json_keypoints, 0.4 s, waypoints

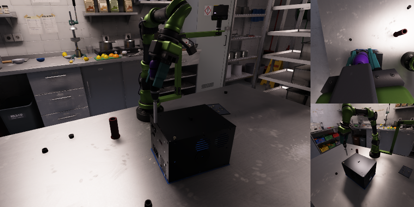R 405 -149 355, 4 -42 -91, -100 -8 -1, 35. Camera 886 -369 524, -83 38 -42, 43 90 -3
{"arm": {"points": [399.7, -99.2, 464.2, 432.0, -147.0, 355.5, 377.2, -151.2, 354.9]}}

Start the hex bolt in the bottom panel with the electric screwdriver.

{"arm": {"points": [443.7, -66.8, 463.8, 463.2, -115.3, 355.3, 443.2, -118.6, 355.1]}}
